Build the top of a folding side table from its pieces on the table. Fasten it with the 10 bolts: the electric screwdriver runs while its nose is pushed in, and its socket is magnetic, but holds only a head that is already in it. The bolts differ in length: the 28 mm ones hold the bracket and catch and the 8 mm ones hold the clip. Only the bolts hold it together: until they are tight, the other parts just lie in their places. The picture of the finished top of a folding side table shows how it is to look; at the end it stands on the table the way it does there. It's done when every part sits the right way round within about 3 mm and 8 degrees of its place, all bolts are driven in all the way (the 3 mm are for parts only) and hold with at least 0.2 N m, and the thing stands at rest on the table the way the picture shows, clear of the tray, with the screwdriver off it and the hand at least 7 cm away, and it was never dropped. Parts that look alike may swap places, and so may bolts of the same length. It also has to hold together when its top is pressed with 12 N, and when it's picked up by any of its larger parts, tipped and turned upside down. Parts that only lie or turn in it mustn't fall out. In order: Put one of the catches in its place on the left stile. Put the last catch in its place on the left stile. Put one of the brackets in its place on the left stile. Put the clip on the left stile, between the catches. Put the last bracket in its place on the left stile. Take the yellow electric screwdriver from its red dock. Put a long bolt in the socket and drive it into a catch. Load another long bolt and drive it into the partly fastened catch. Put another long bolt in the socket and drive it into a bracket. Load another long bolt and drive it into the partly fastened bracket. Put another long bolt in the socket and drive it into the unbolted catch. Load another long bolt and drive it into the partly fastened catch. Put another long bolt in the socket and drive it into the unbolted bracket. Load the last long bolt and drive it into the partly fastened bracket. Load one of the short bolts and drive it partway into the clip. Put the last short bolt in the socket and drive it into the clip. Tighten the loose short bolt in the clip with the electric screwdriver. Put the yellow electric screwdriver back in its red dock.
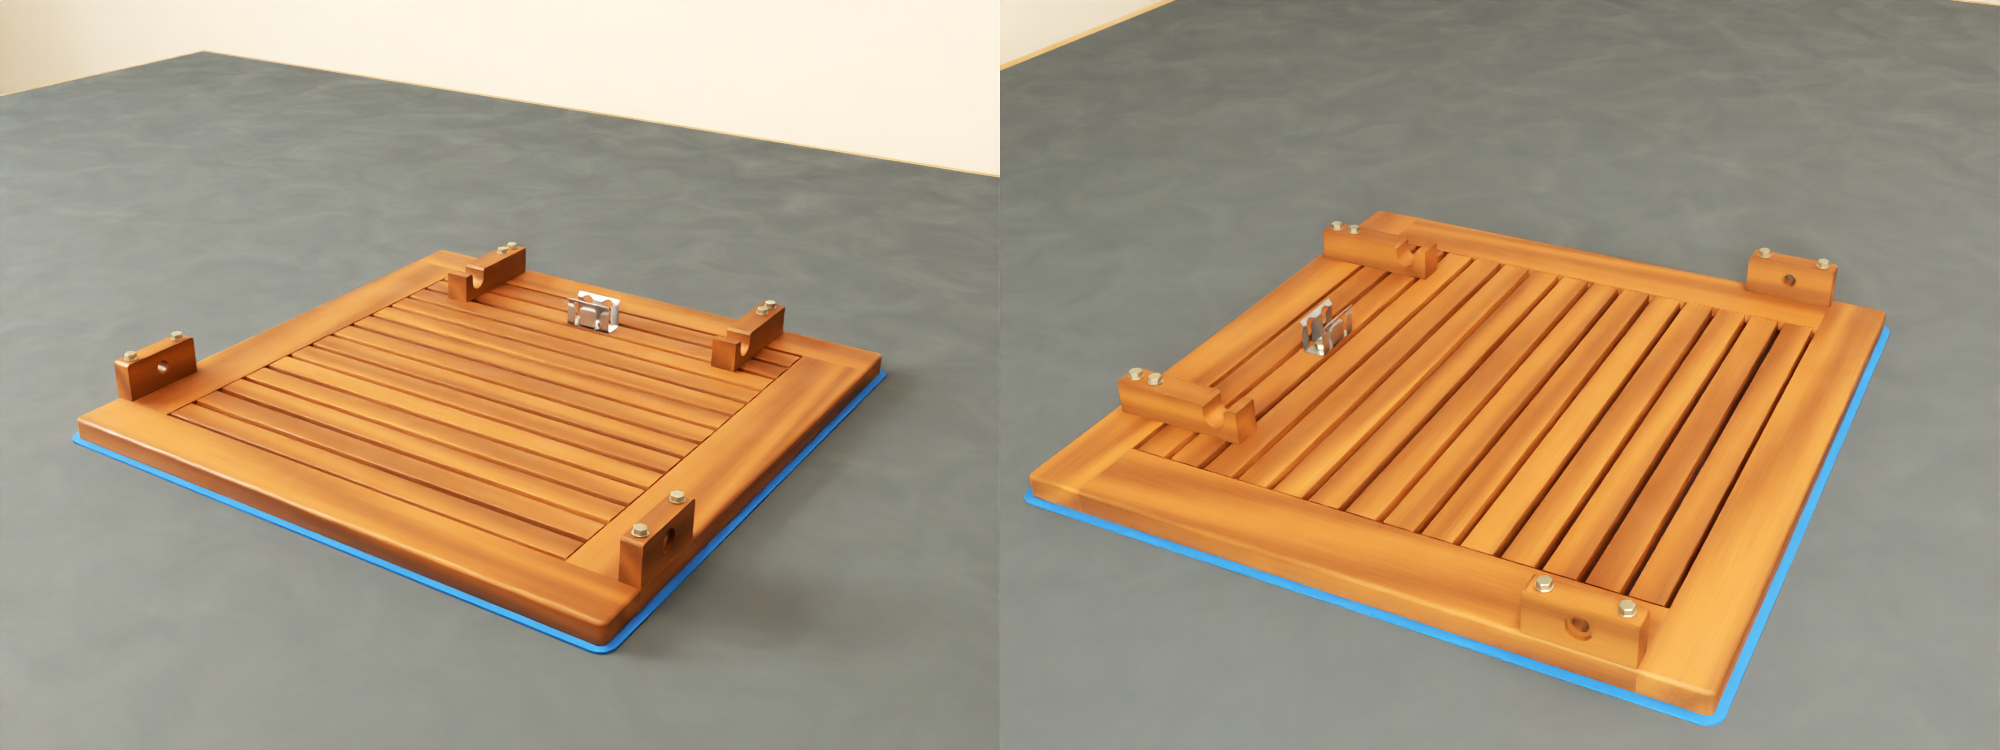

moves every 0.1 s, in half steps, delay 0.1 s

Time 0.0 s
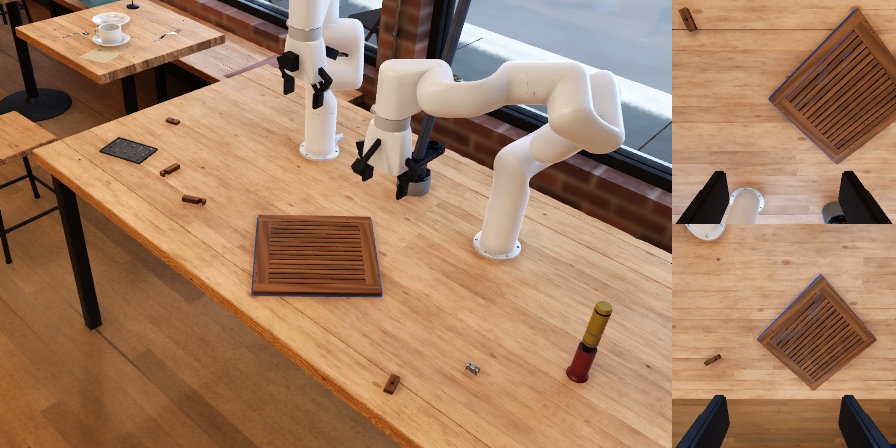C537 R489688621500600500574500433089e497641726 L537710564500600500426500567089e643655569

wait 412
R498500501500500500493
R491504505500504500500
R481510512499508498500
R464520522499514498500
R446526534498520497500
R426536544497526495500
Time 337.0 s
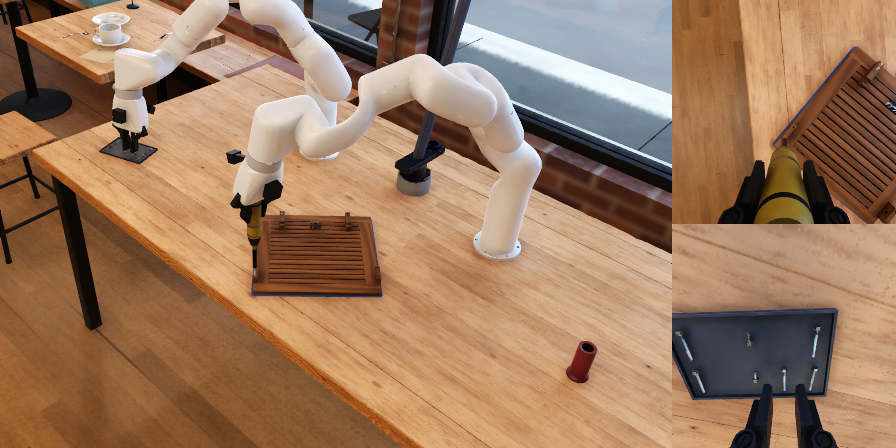C537 R358773696494599487591500457020e453660701 L465728559482597518573500568033e574662588

hold
hold
hold
hold
hold
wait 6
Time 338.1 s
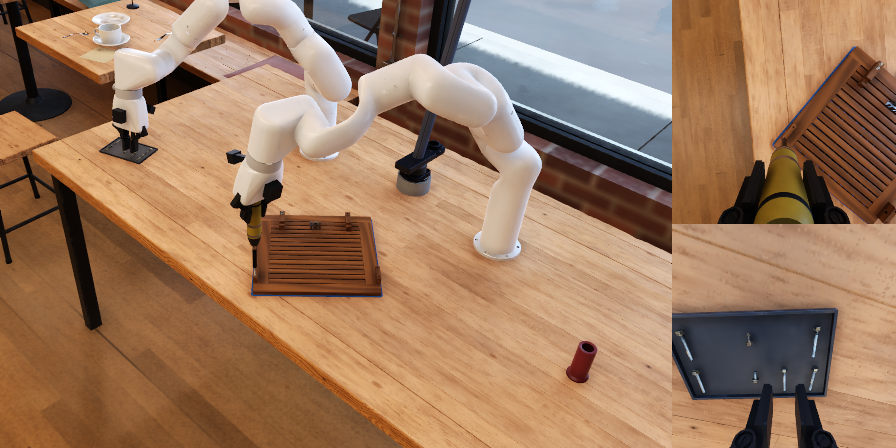C537 R358773696494599487591500457020e453660701 L465728559482597518573500568033e574662588

hold
hold
hold
hold
hold
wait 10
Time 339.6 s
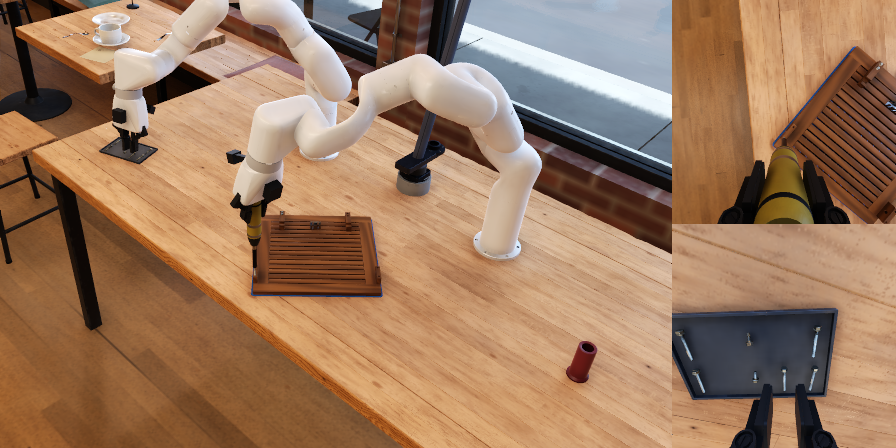C537 R358773696494599487591500457020e453660701 L465728559482597518573500568033e574662588

hold
hold
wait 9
R500502500500500500492
R499508498 L502504499
R499516498 L502512499
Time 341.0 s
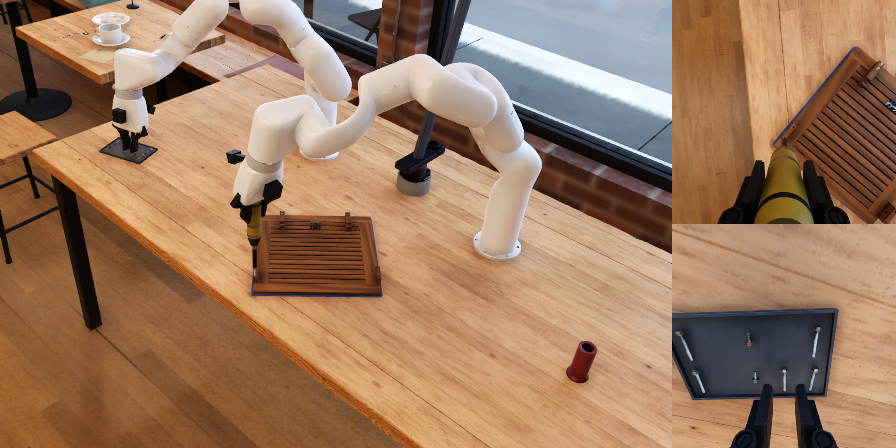C537 R358773696493599487591500457020e453660701 L465728559482597518573500568033e574662588

R500518496 L502516499
R499516498 L500512500
R498512497 L500508500
R500512500 L500506500
L500506500
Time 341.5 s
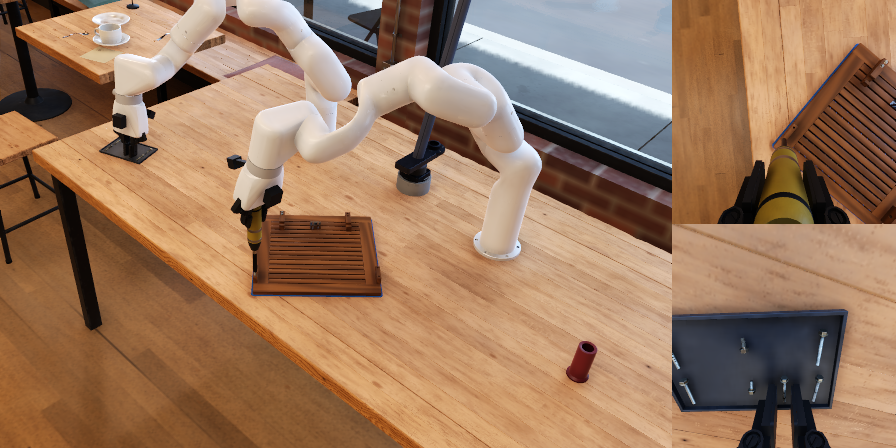C537 R357777695494599487591500458012e451662700 L465731559482597518573500568033e574662588

R500502500500500500488 L500502500
L500502500
hold
hold
hold
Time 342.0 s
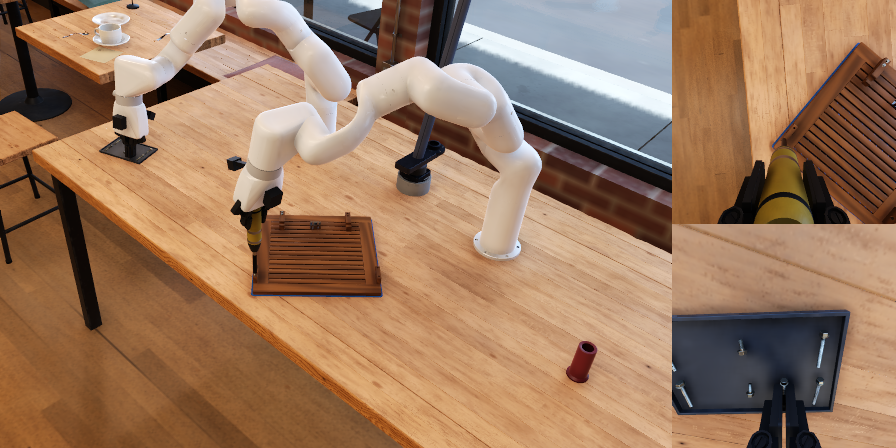C537 R357778695494599487591500458002e451662700 L465732559482597518573500568033e574662588

hold
hold
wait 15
L501498502
L501496502
hold
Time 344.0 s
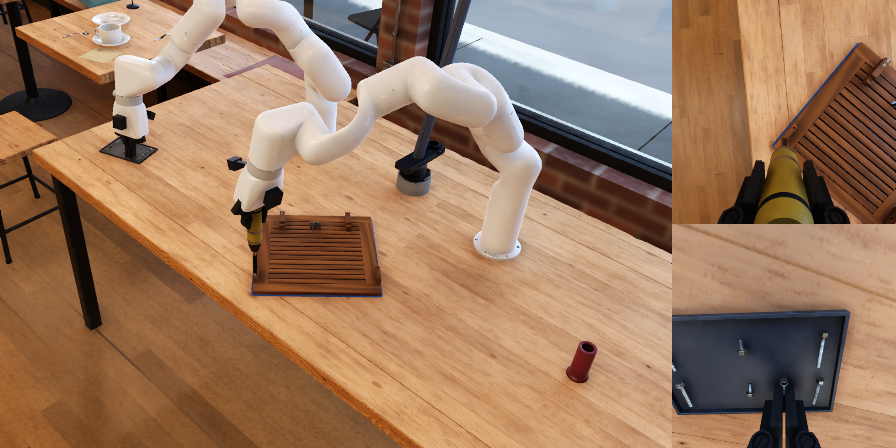C537 R357778695494599487591500458002e451662700 L465732559483597518573500568033e574662588

hold
L499496498
L499498498
L499500498
L500502500
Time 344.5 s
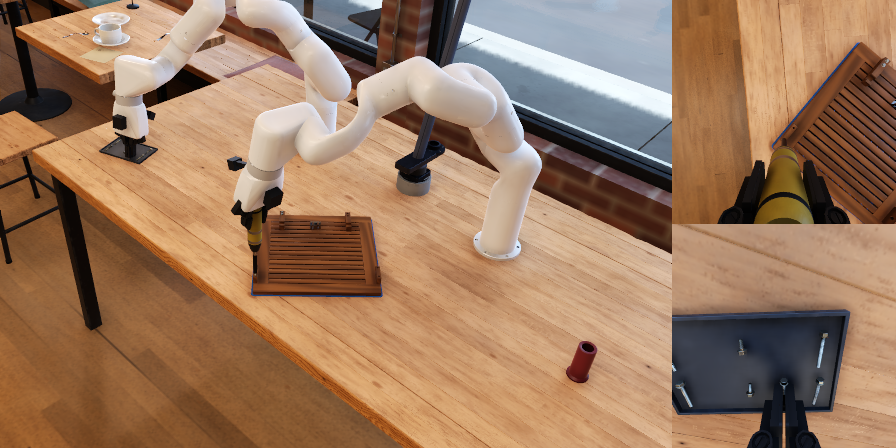C537 R357778695494599487591500458002e451662700 L465732559482597519573500568033e574662588

hold
hold
hold
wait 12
R500494500
R500480500 L500506500
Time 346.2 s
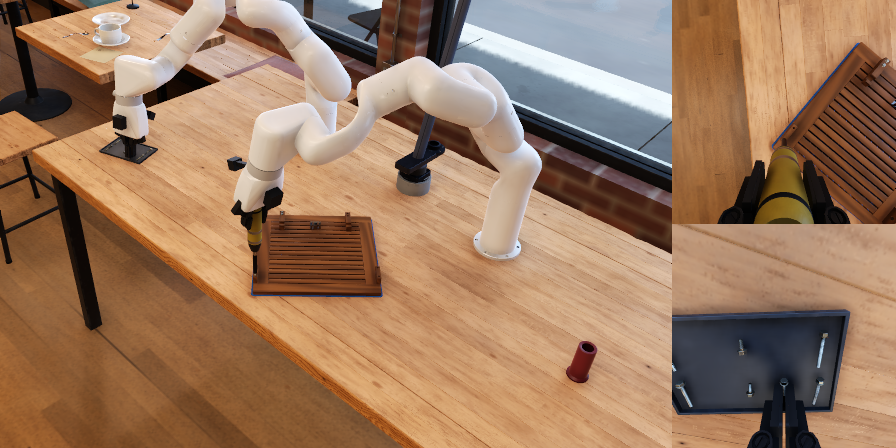C537 R357778695494599487591500458002e451662700 L465732559482597519573500568033e574662588

R503458498500496500500 L500508500
R509436495500490500500 L500512500
R517436485498474501500 L502512499
R526452474498454501500
R539468464497436502500
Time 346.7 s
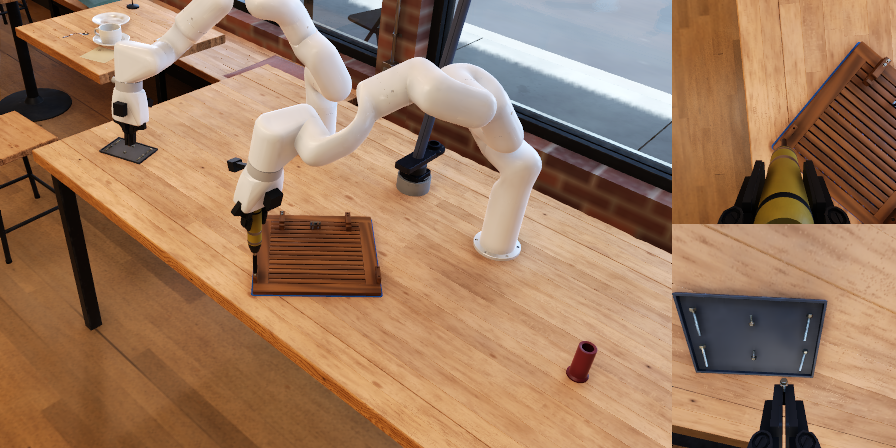C537 R360765693495599486595501470002e457657702 L465733559482597519574500568033e574662588

R540474461496432505500
R542476462494430506500 L500510500
R540478459494430506500
R543478459493428507500
R544480461491428508500 L500510500
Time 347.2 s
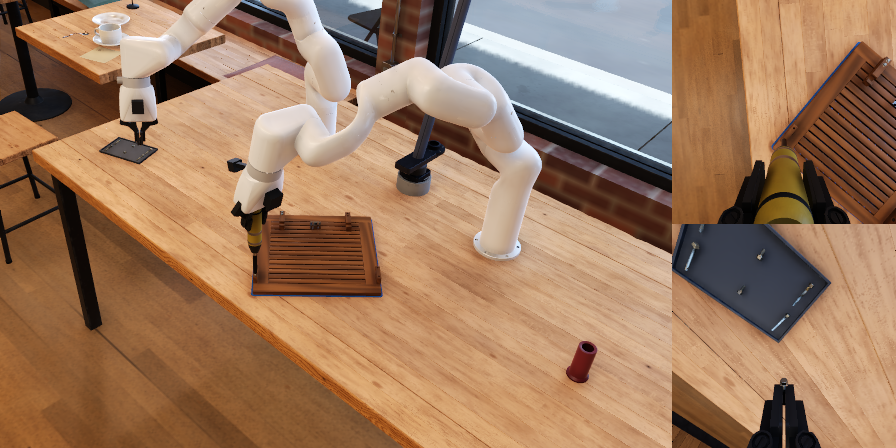C537 R370759683500598480595506531002e464651706 L465733559482597519573500568033e574662588

R542482462491430508500
R541482460490428511500 L500512500
R540480461490430511500
R541484463488432512500
R541484460487430513500
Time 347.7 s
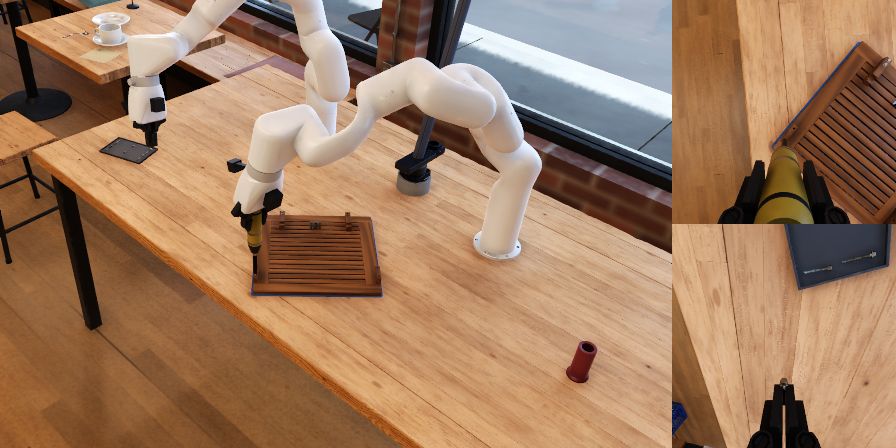C537 R381754673506596474557518580002e470648708 L465733559483597519573500568033e573662588

R544486461487430513500
R544486461486430516500 L503510501
R545486458484432517500
R545488458484432517500
R543490459484434517500
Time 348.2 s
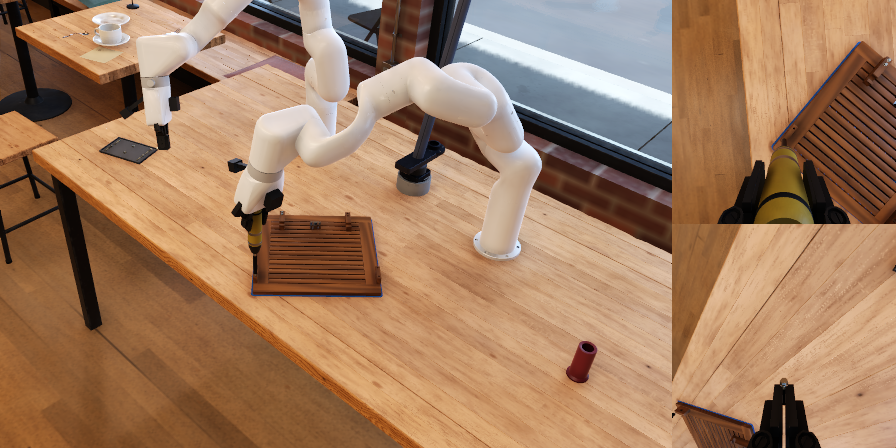C537 R393750663512594467497534594002e476645710 L465733559482597519573501568033e574662588

R544492457483432518500 L500512500
R545496458481432519500
R546498457482432520500
R545498458480436522500
R545498458479434523500
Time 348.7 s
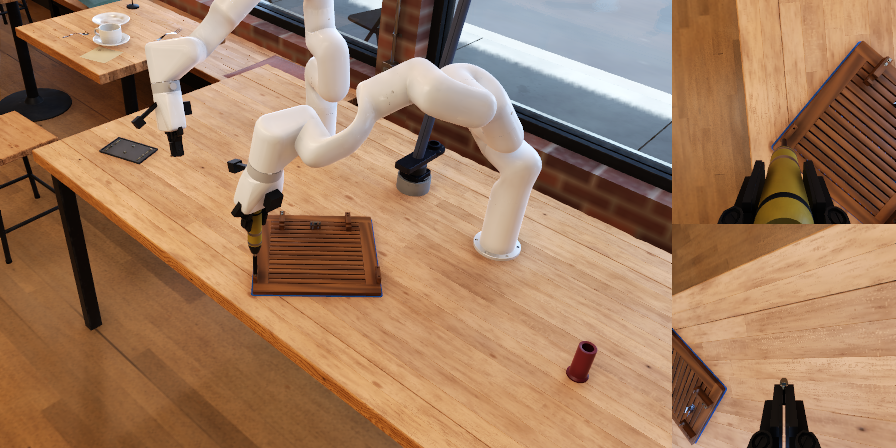C537 R404748652517591461439541568002e481644710 L465734559482597519573500568033e574662588

R542502462479436523500
R543500459479436523500
R547502459479438523500
R546502460476438526500
R541502460476438526500 L500510500
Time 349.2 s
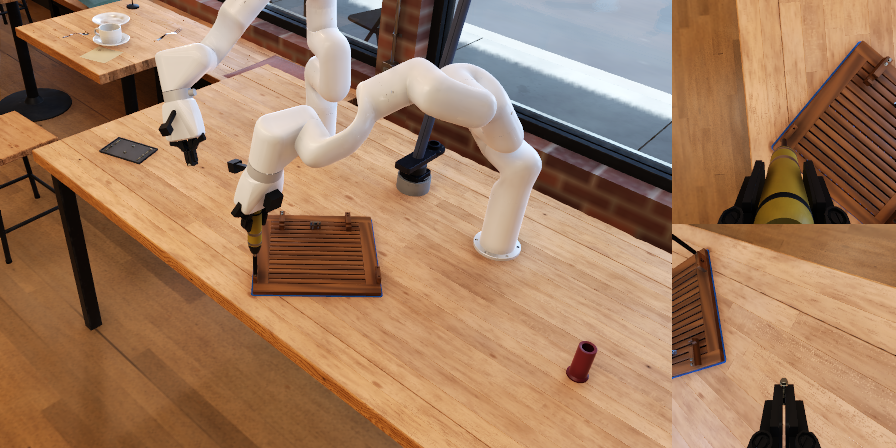C537 R416748641523586455406532514002e484643710 L465734559482597519573500568033e574662588

R541504460476440526500
R541502460475444525500
R538502467479452523500
R531500474482460520500 L501510502
R523500481488470515500
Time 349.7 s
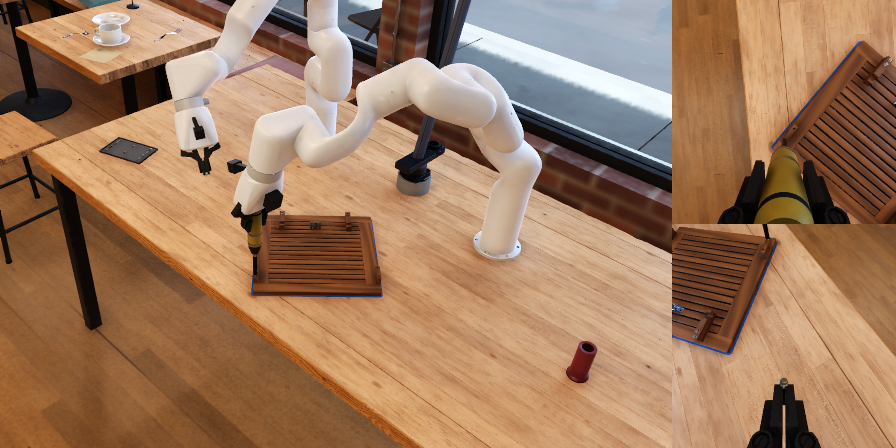C537 R426749632527582451408508462002e486643709 L465734559482597519573500568033e573662588

R516502488491482508500 L500512500
R507500493495490503500
hold
hold
R500502500500500500500
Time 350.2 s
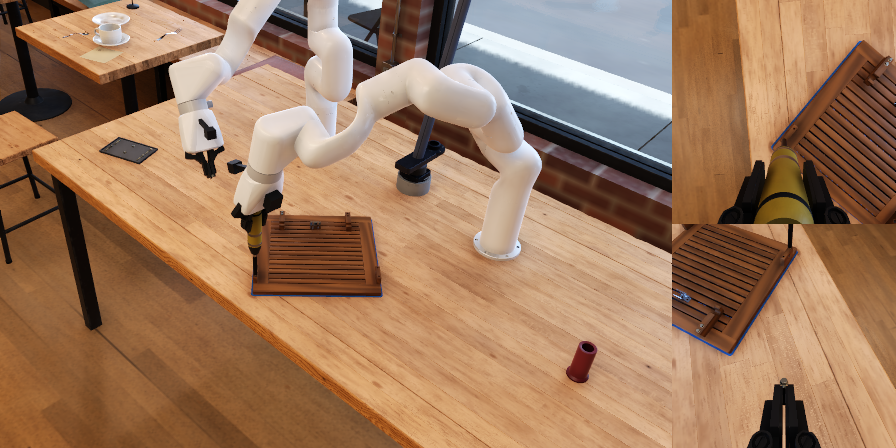C537 R429749629529581449413500451002e486643709 L465734559482597519573500568033e573662588

hold
hold
hold
L501512502
hold
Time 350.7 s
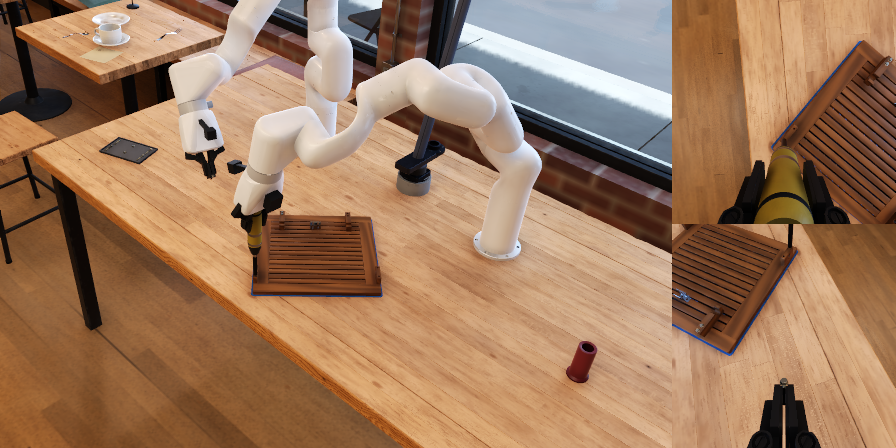C537 R429749629529581449413500451002e486643709 L465734559482597519573500568033e573662588

hold
hold
hold
hold
hold
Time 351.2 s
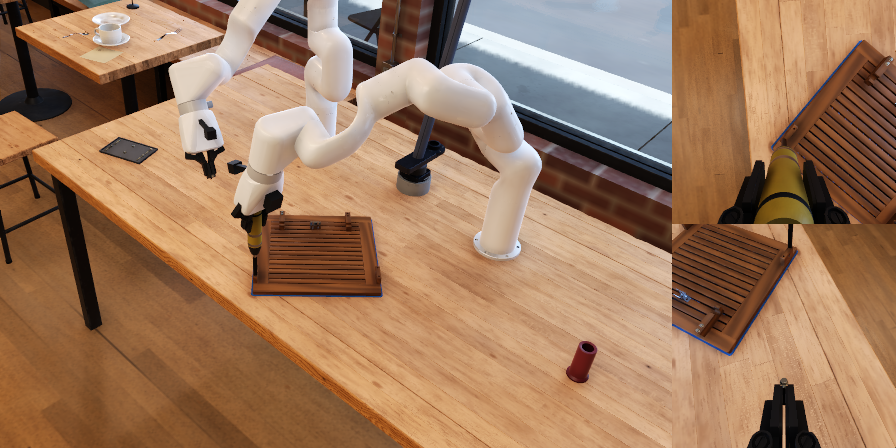C537 R429749629529581449413500451002e486643709 L465735559482597518573500568033e574662588

hold
hold
hold
hold
L502510499
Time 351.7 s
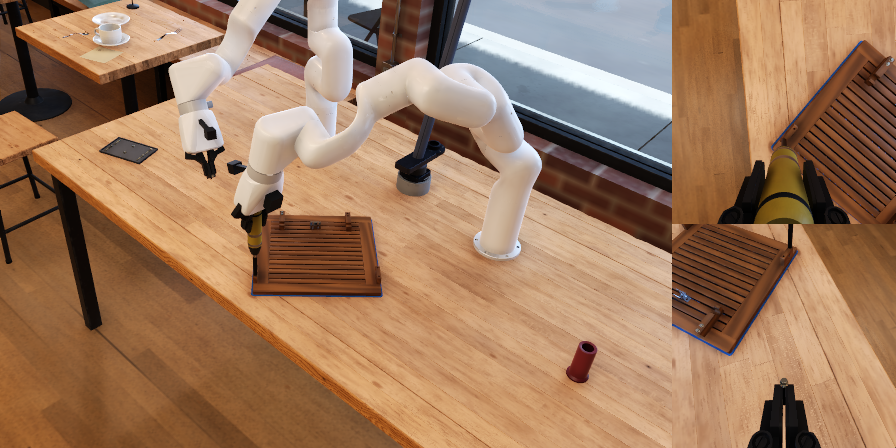C537 R429749629529581449413500451002e486643709 L465735559482597518573500569033e574662589

hold
hold
hold
hold
hold
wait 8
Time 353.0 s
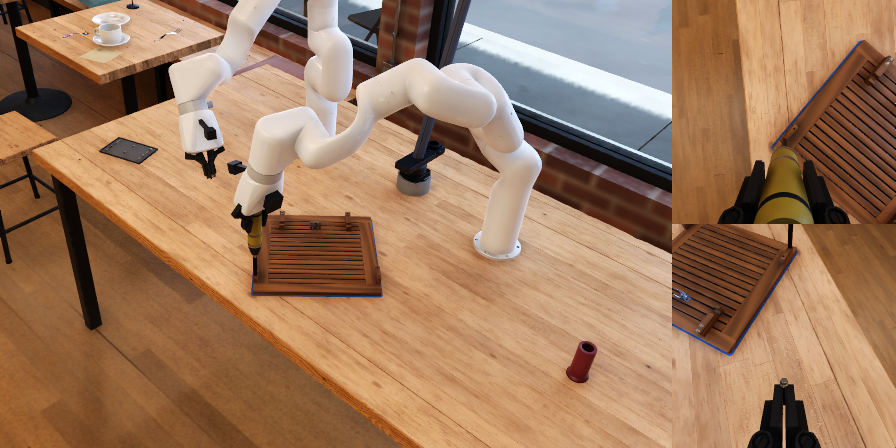C537 R429749629529581449413500451002e486643709 L465735559482597519573500568033e574662588

hold
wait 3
L500506500
L500498500
L500492500
L500488500
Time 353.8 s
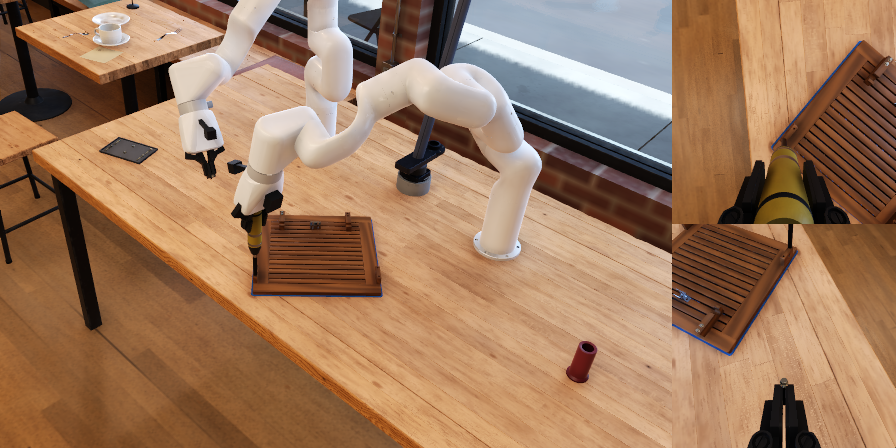C537 R429749629529581449413500451002e486643709 L465734559482597519573500568033e574662588

L500482500
L498476501
L498468501
L497472499
L500484500
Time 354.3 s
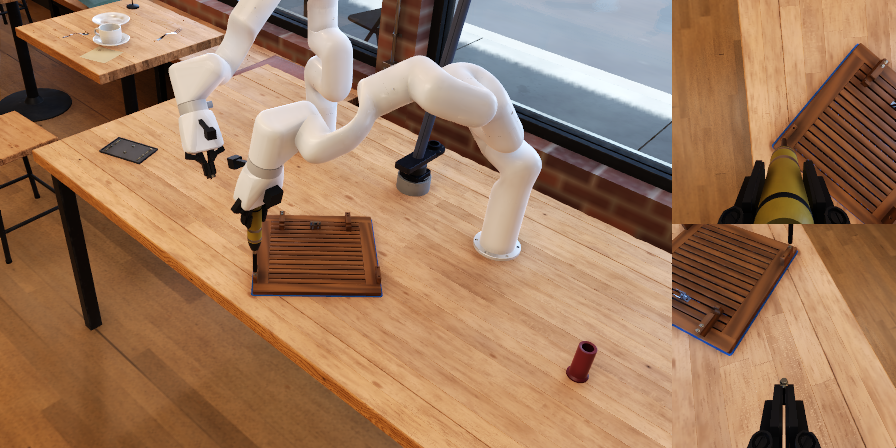C537 R429749629529581449413500451002e486643709 L465731559482597518573501568033e574662589

hold
hold
hold
hold
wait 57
L500492500
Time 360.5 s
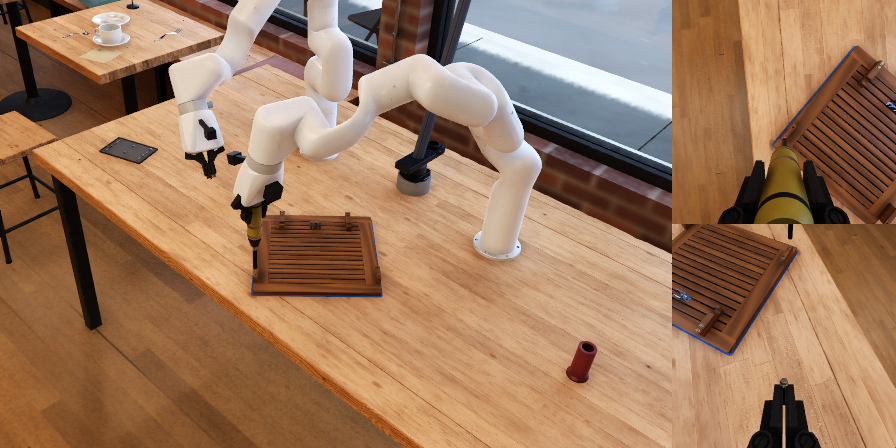C537 R429749629529581449413500451002e486643709 L465729559482597518573500568033e574662589

L499484498
L498468504504500502500
L494454513508500505500
L484450531515502509500
L474454554527502516500
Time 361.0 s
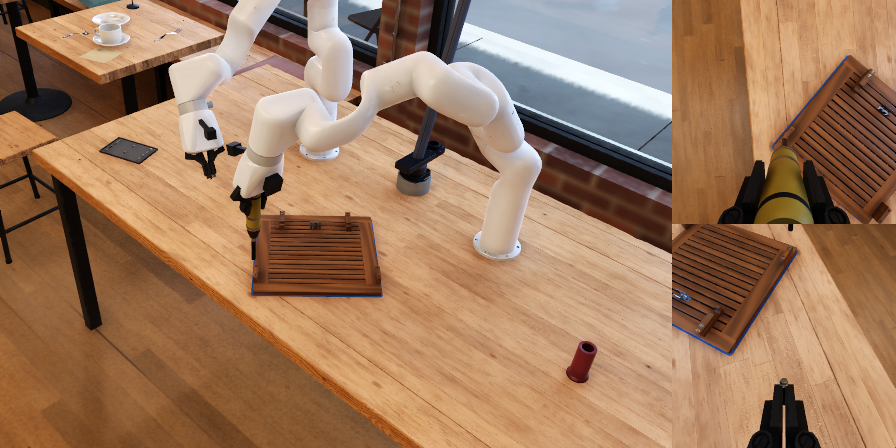C537 R429749629529581449413500451002e486643709 L464722561480595522574500568033e575661588

L469464568536502520500
L463466581544502525500
L460466588544504525500
L459470586545504526500
L462478580541502524500
